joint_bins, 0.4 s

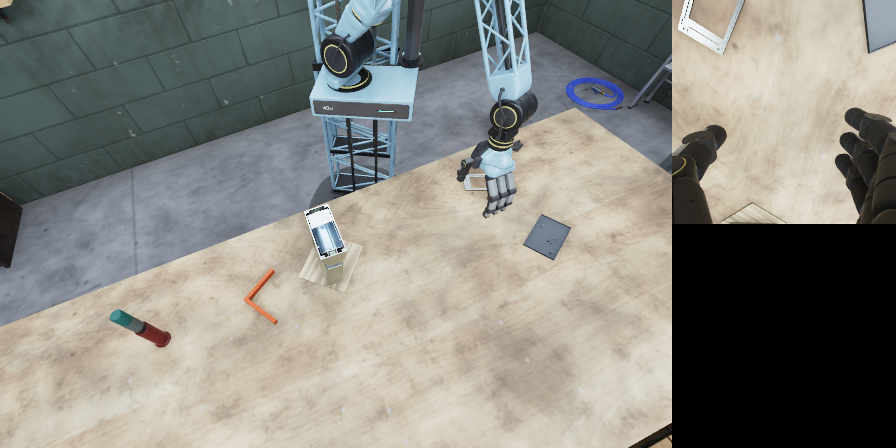R joints -66 32 -11 118 0 29 20, 397 461 155, 10 -5 -99, 79 61 5, 131, tips 0 -79 176, 30 76 178, 0 76 178, -30 76 178. Torso joints 526. Base. Camera 1110 251 970, -53 -20 -82, -21 97 -10

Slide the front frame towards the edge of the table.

113 137 143 132 127 107 128 217 128 129 128 128 128 128 128 128 128 128 127 128 128 128 128 128
